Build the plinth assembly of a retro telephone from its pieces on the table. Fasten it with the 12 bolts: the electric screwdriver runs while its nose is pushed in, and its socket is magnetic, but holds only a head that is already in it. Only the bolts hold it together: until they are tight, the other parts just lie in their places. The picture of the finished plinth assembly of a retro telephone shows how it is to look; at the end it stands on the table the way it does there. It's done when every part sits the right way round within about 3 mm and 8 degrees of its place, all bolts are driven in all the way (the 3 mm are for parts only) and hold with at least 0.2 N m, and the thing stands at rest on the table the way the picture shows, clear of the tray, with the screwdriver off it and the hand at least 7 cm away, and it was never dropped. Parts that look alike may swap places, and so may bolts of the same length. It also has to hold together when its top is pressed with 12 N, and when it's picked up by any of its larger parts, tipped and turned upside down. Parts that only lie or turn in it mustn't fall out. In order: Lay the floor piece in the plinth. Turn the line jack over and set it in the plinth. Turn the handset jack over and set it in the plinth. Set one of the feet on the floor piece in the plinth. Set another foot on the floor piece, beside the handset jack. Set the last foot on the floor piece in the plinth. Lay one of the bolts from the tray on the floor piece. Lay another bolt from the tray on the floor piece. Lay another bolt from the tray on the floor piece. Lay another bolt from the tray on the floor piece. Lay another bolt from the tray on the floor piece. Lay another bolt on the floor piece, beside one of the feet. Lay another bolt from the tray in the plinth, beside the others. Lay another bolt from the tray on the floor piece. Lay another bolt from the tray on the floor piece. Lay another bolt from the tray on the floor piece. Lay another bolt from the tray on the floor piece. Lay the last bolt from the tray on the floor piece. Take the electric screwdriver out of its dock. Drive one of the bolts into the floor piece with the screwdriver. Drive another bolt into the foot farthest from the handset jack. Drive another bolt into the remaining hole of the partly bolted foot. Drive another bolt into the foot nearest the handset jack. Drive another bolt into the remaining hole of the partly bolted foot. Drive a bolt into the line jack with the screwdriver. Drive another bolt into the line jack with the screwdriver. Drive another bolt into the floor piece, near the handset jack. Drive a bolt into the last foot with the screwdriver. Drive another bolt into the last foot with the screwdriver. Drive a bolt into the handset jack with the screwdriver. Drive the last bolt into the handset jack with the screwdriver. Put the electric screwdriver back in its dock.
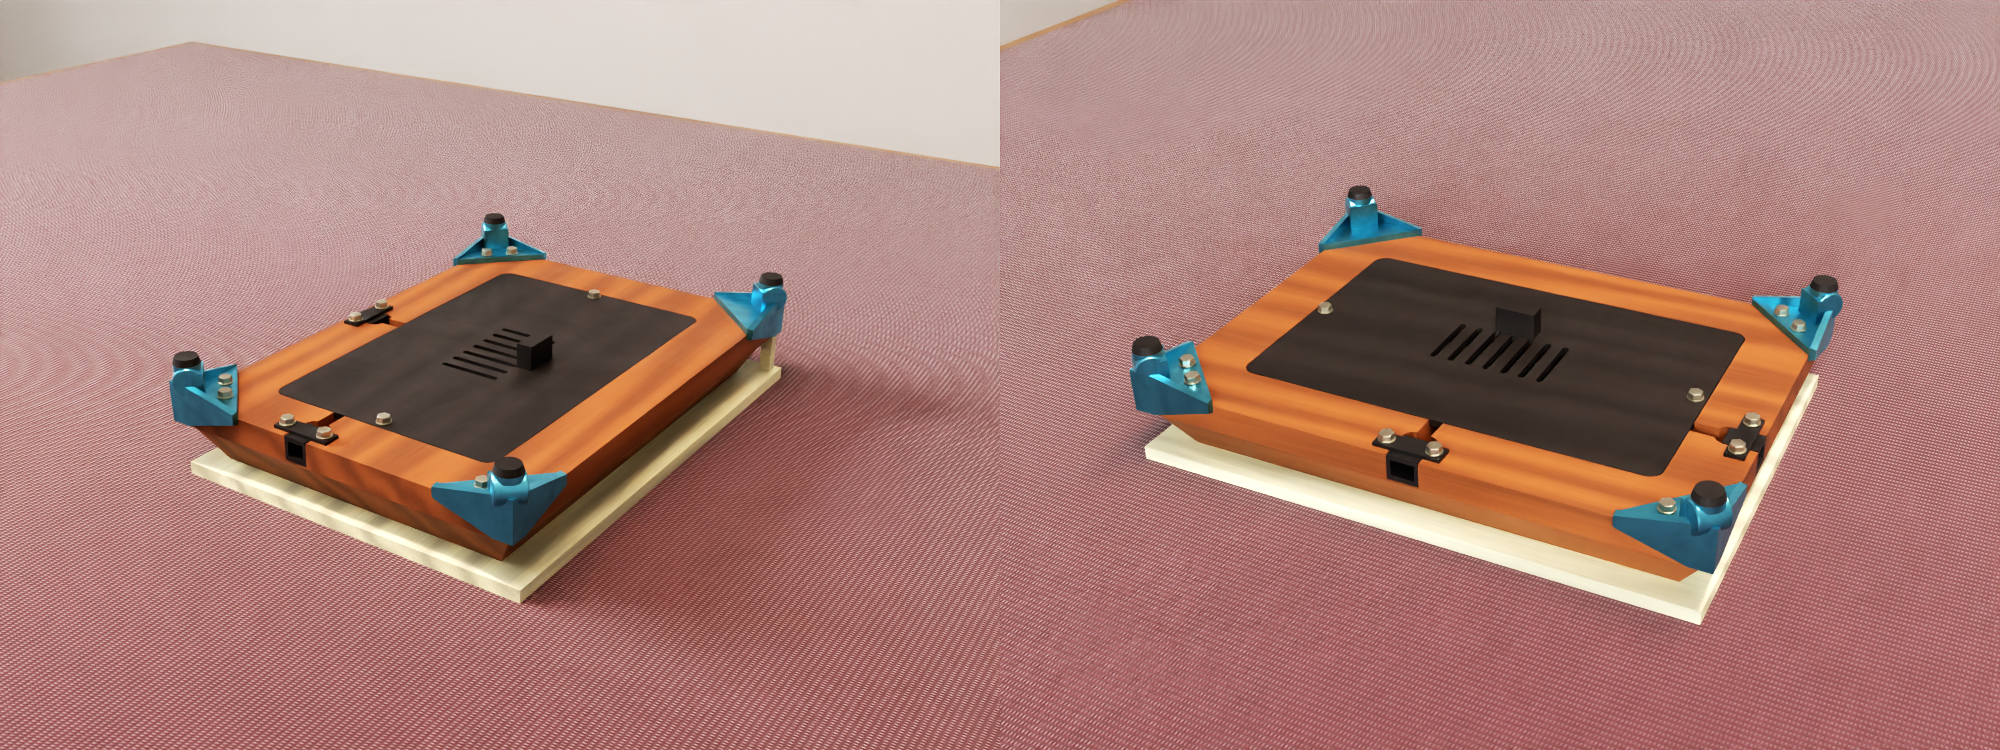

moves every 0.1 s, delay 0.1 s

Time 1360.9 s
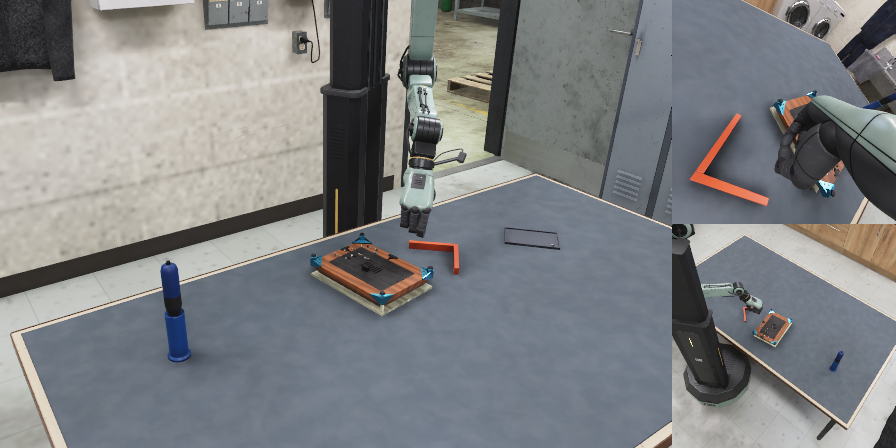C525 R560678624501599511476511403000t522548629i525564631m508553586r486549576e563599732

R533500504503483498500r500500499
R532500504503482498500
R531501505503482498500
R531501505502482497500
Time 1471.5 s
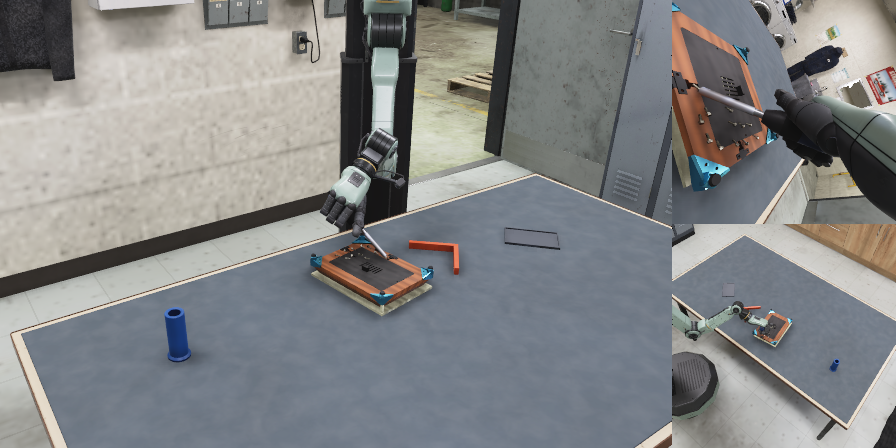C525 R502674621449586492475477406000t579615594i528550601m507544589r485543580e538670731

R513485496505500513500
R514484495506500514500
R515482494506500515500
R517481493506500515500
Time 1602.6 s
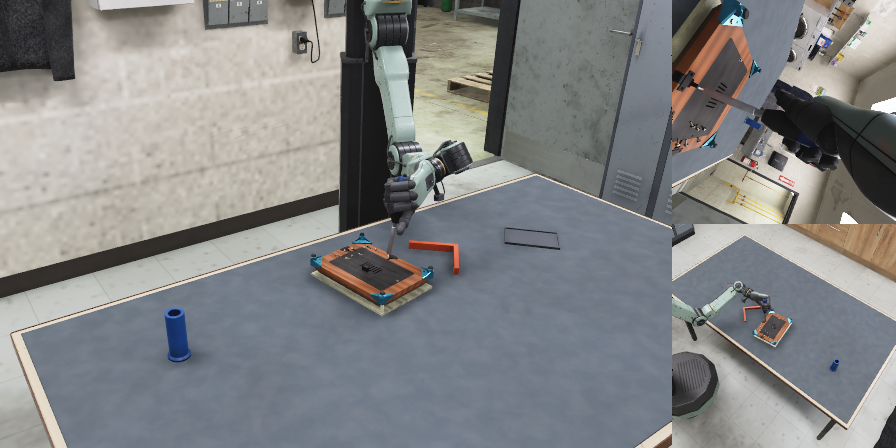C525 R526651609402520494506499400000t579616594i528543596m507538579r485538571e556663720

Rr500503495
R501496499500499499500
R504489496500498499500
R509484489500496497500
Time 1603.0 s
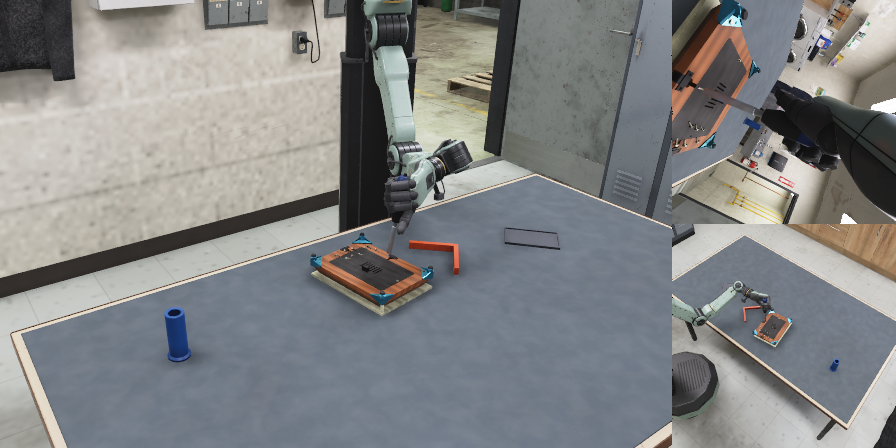C525 R527650609402520493507499400000t579616594i528543595m507538579r485538571e556663720

R517485476501491495500
R524491465501487493500m500504492
R527498461501486492500r499503495
R525505464501486493500
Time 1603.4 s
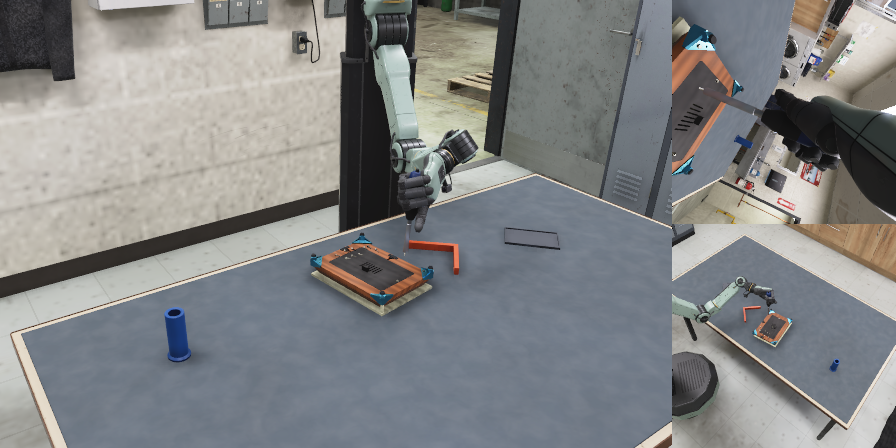C525 R535645596406527479521499402000t579616594i528543595m507537579r485538571e558659713

R519510473501489494500i500501490
R512512484501493496500
R506506493
Rr500503495
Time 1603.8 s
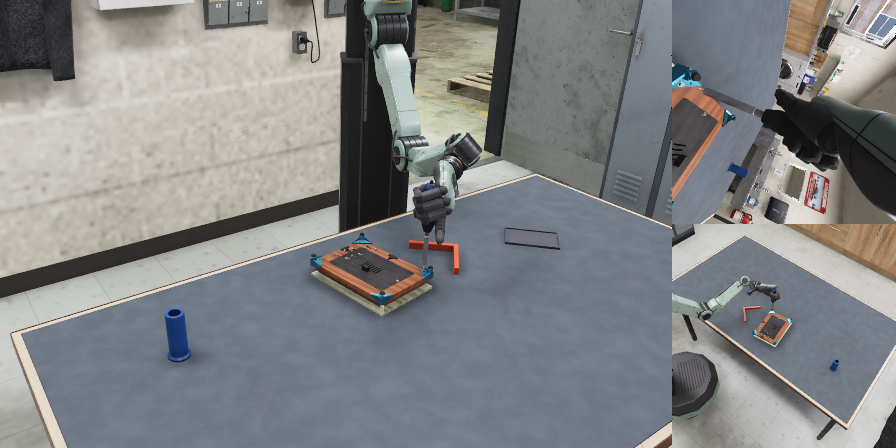C525 R543649586411533468533499406000t579616594i528543595m507537578r485538571e559655708

Rm500504492
R499500501
R499500500500499499500r499503495
hold
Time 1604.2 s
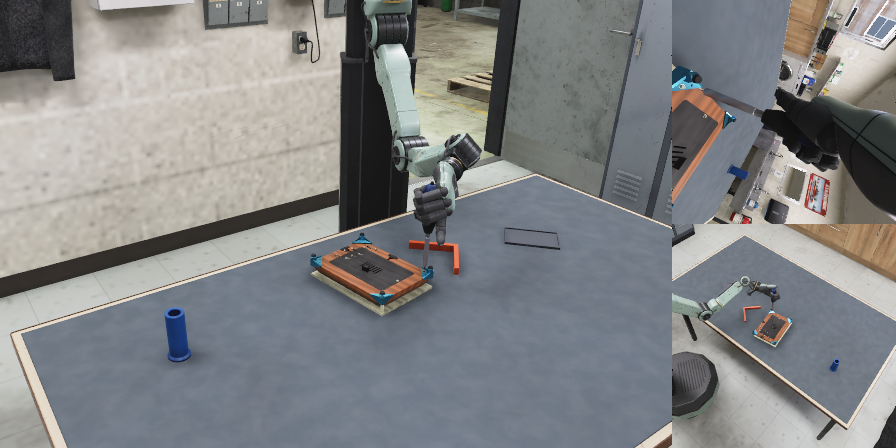C525 R543650586412533467534499406000t579616594i528542595m507537578r485537570e559655709

hold
hold
hold
hold
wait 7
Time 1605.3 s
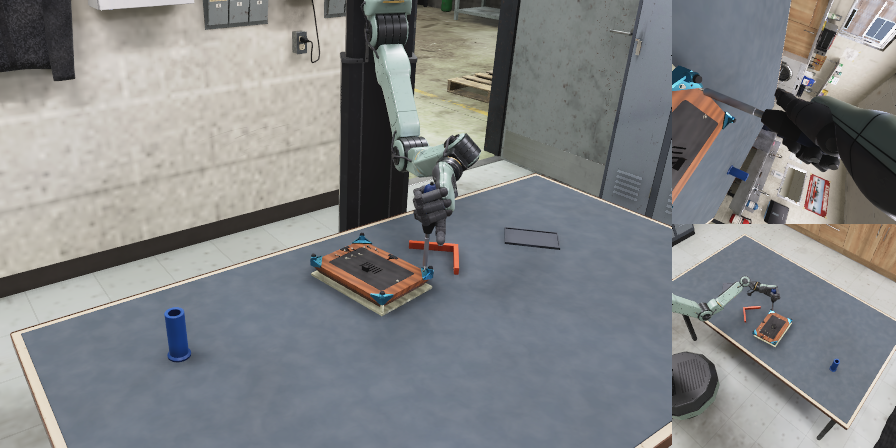C525 R543650585412533467535499406000t579616594i528542595m507537578r485537570e559655709

hold
hold
hold
hold
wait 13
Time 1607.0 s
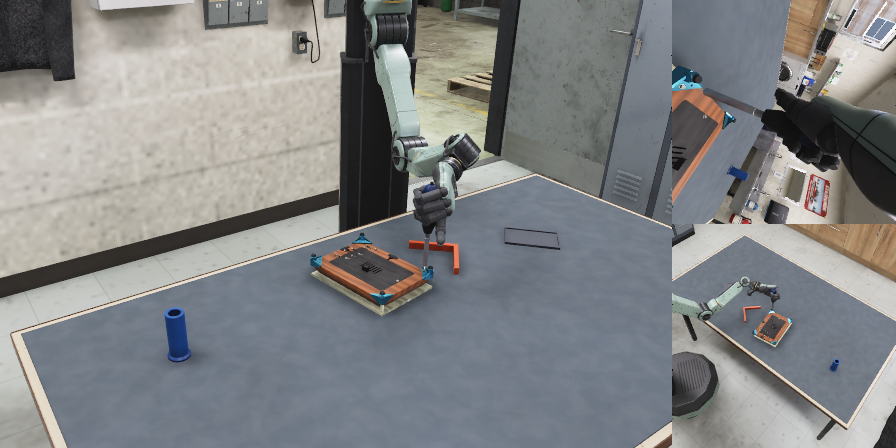C525 R543650585412533467535499406000t579616594i528542595m507537578r485537570e559655709

hold
hold
hold
hold
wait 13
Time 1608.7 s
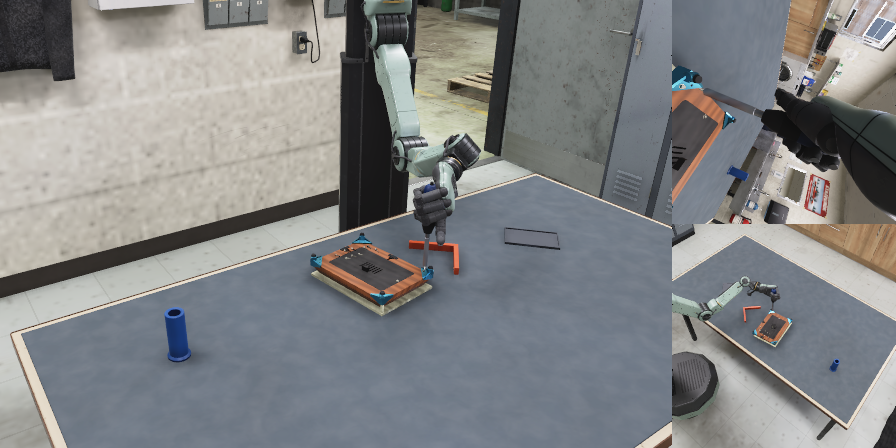C525 R543650585412533467535499406000t579616594i528542595m507537578r485537570e559655709

hold
hold
hold
hold
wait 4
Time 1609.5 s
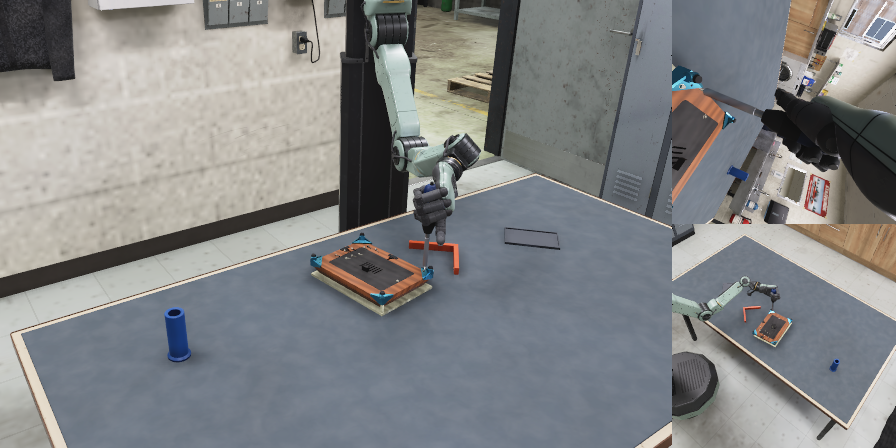C525 R543650585412533467535499406000t579616594i528542595m507537578r485537570e559655709

hold
hold
hold
hold
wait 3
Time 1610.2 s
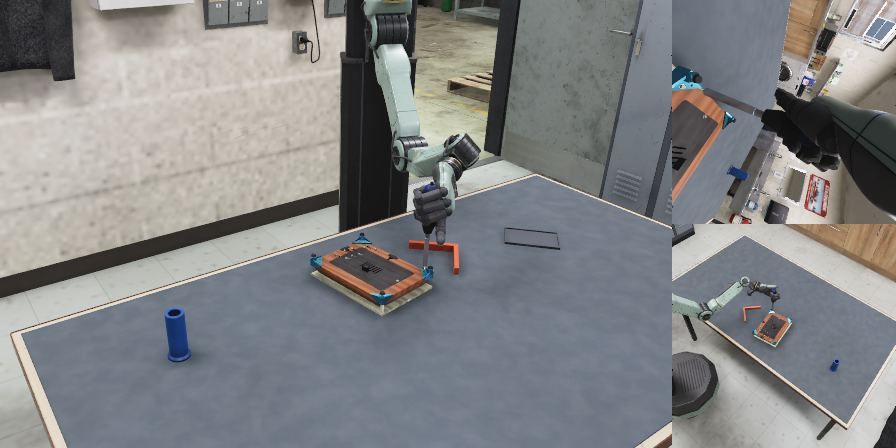C525 R543650585412533467535499406000t579616594i528542595m507537578r485537570e559655709

hold
hold
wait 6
R500502500
R500507500
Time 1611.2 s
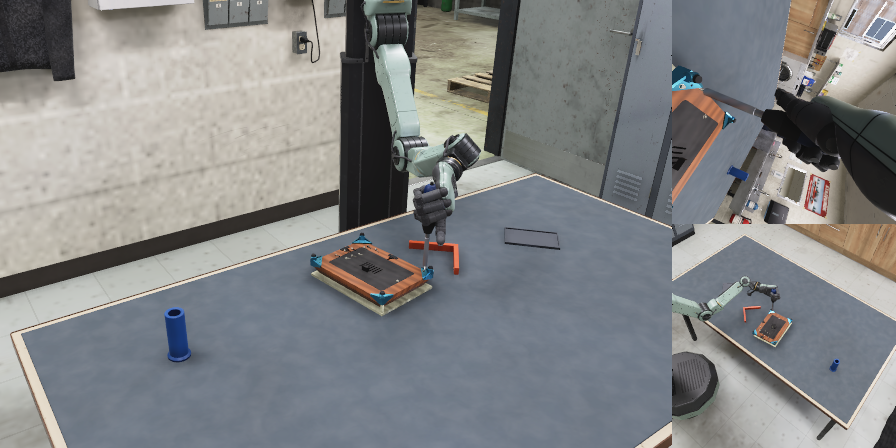C525 R543650585412533467535499406000t579616594i528542595m507537578r485537570e559655709

R500508500
hold
R500500501
hold
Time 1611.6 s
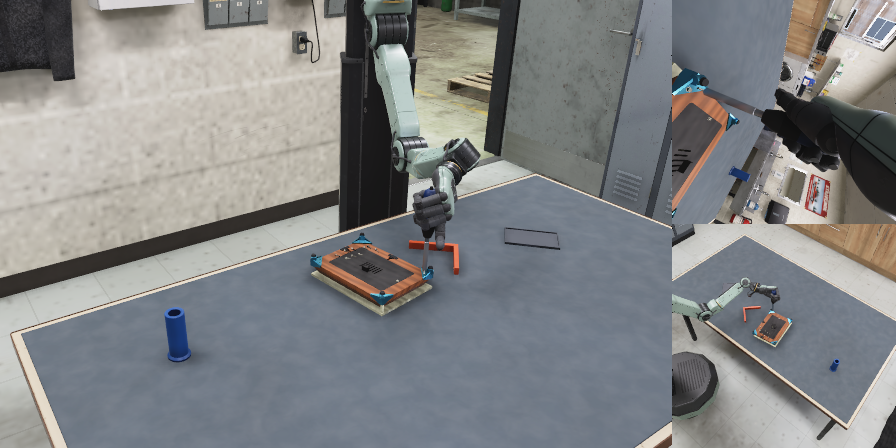C525 R543652585412533467535499406000t579616594i528542595m507537578r485537570e558656709

hold
hold
R500500500
hold
R500501500
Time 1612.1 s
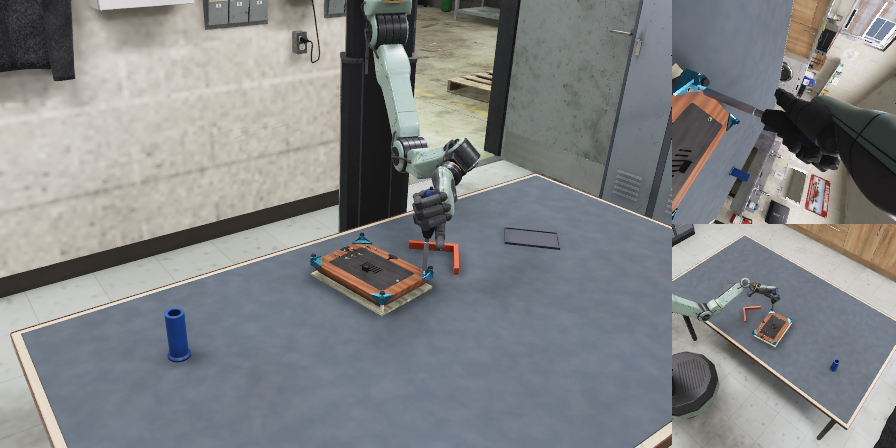C525 R543653585412533467535499406000t579616594i528542595m507537578r485537570e558656710

R500502500
hold
hold
hold
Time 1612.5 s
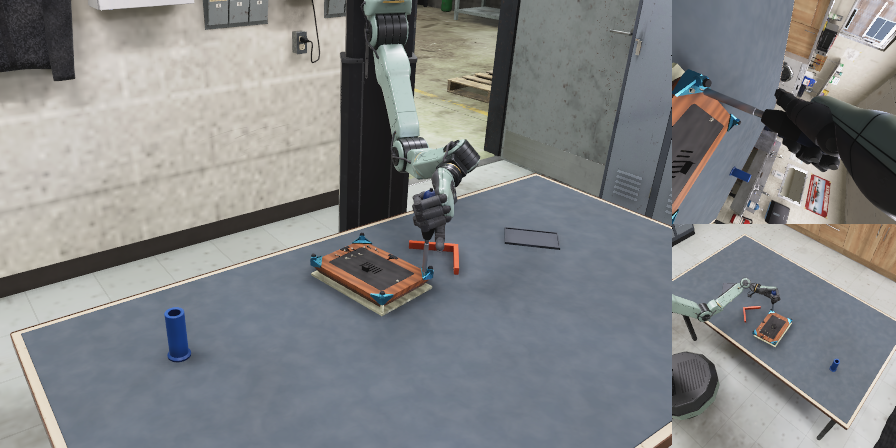C525 R543654585412533467535499406000t579616594i528542595m507537578r485537570e558656710

hold
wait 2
R500500501
R500501501
hold
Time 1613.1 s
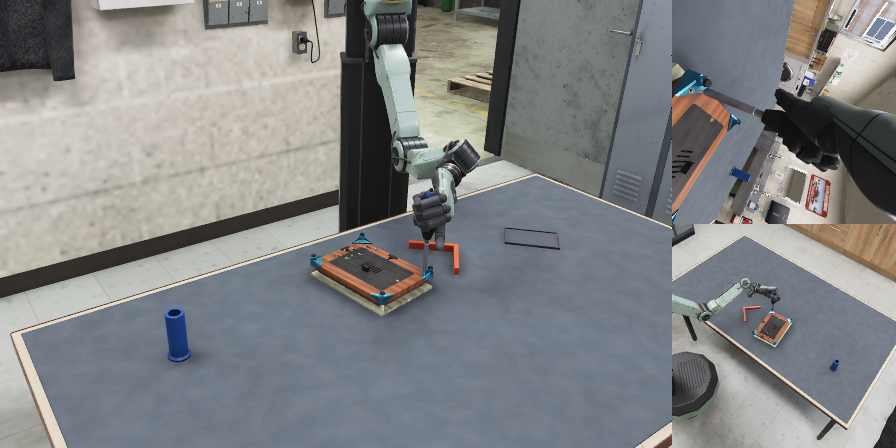C525 R543654585412533467535499406000t579616594i528542595m507537578r485537570e558656710

hold
hold
hold
hold
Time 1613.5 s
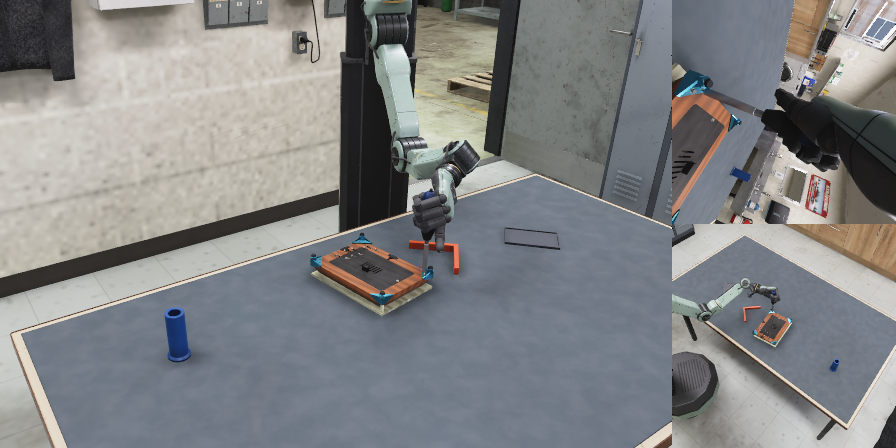C525 R543654585412533467535499406000t579616594i528542595m507537578r485537570e558656710

hold
R500499500
R500500500
R500501500
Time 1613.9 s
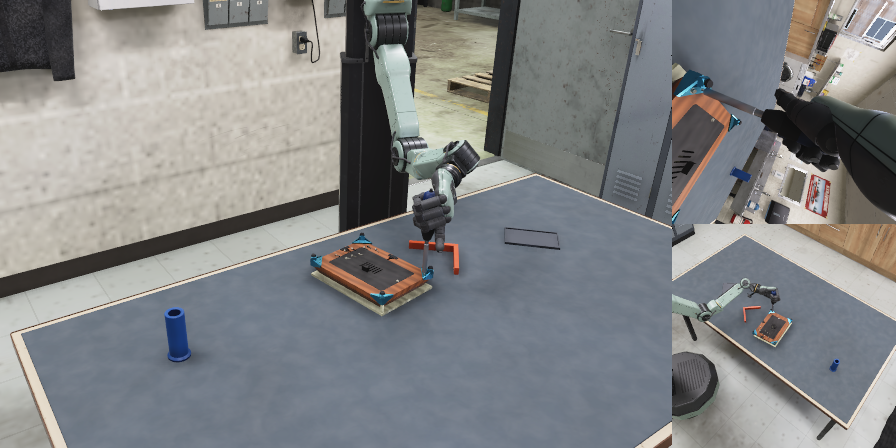C525 R543654585412533467535499406000t579616594i528542595m507537578r485537570e558656710

R500502500
R500502500
R500503500
R500504500r500503495
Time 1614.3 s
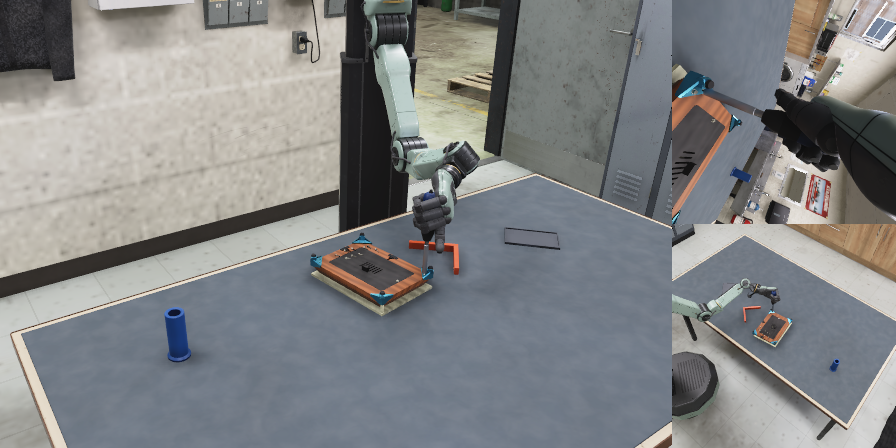C525 R543655585412534467535499406000t579616594i527542595m507537578r485537570e558656710

R499505499i501501490
Rm500504492
R500505500
Rr499503495
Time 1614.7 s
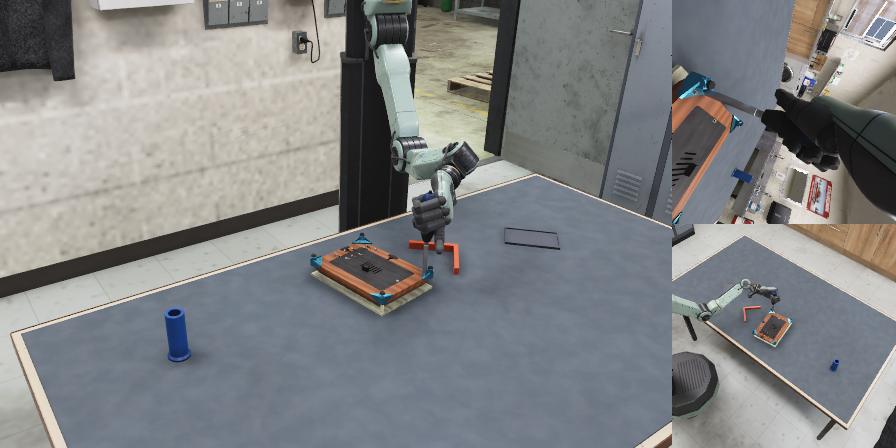C525 R542655585412534467535499406000t579616594i528542594m507537577r485537570e558656710

hold
hold
Rr500503495
R500504501
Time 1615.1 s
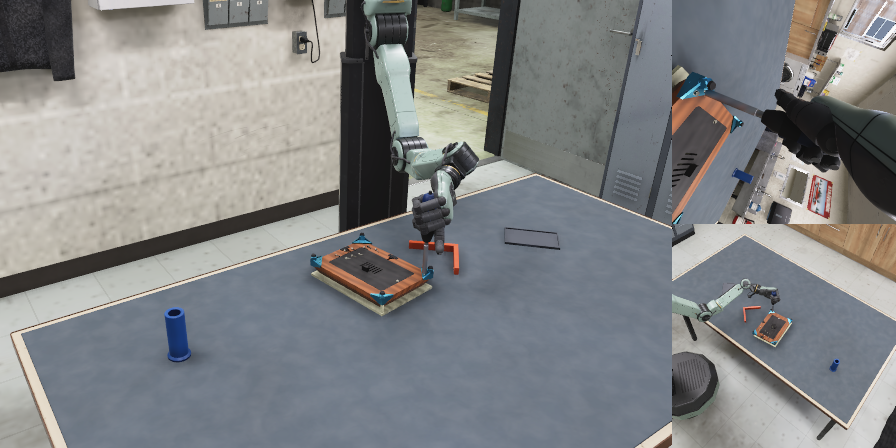C525 R542655585412535467535499406000t579616594i528541594m507537577r485537569e558656710

hold
Rm500504493
R500504500
hold
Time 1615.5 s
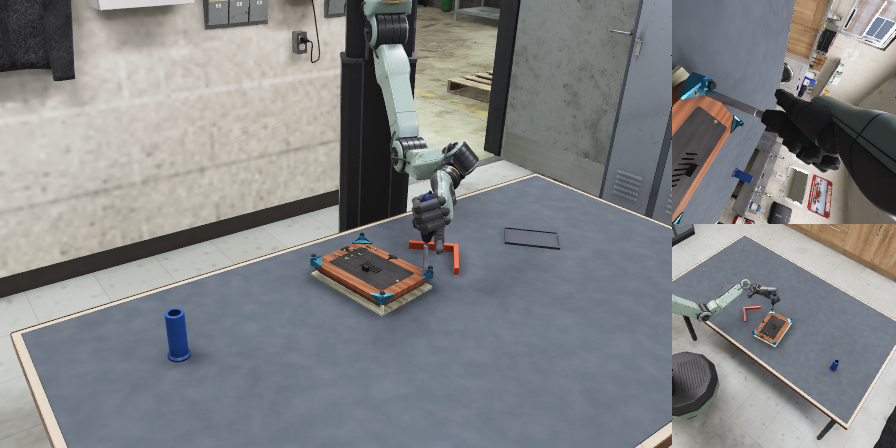C525 R542656585412535467535498406000t579616594i528541594m507537576r485537569e558657710

R500504499m500504493
hold
R500504500i501502490
hold
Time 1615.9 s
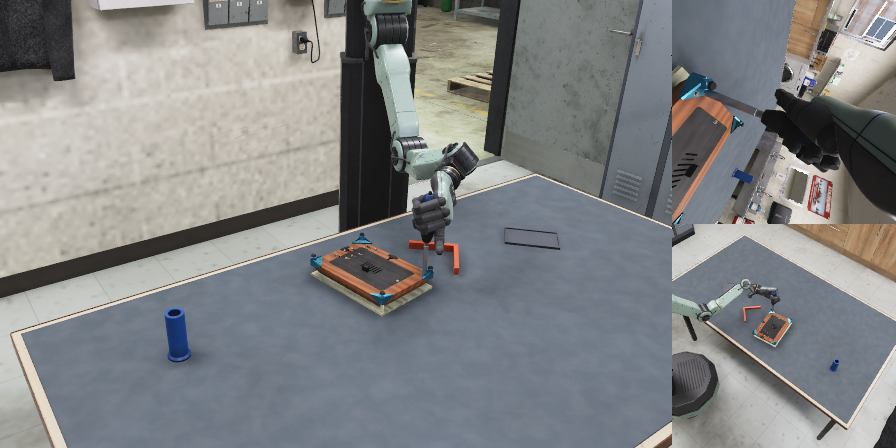C525 R542656585412535467535499406000t579616594i528541594m507537576r485537569e558656710

Rr499504495
R500504500
hold
R500504501
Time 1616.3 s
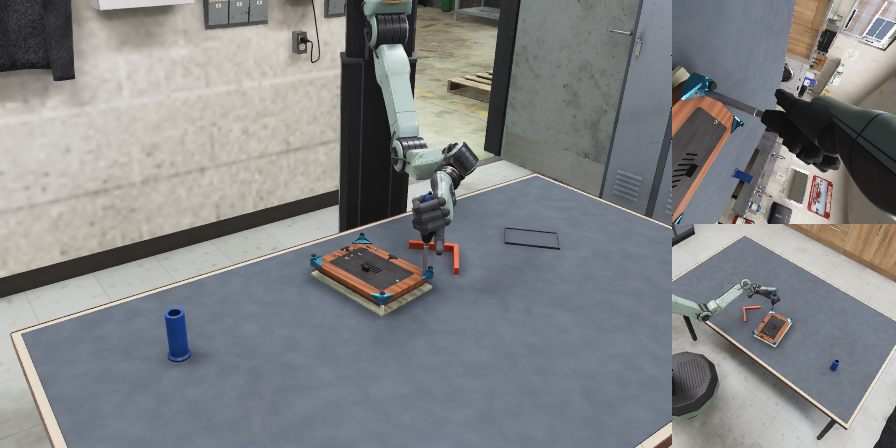C525 R542656585412535467535499406000t579616594i528541594m507536576r485537569e558656710

hold
R500505500
hold
hold
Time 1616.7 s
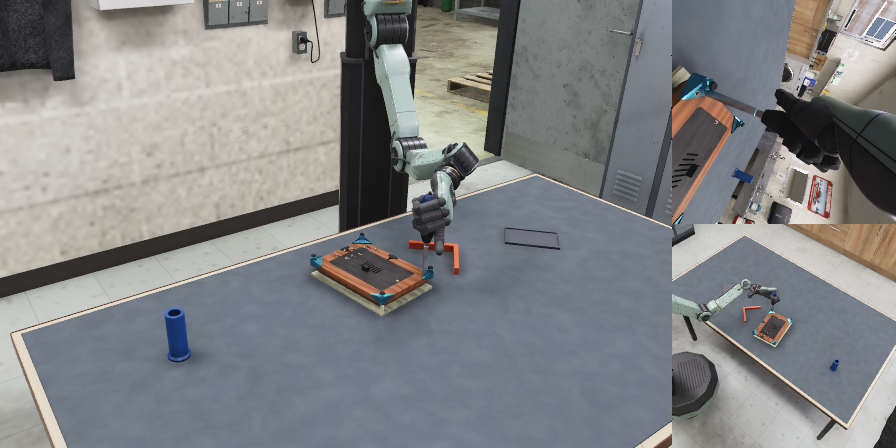C525 R542656585412535467535499406000t579616594i528541594m507536576r485537569e558657710

hold
hold
hold
hold
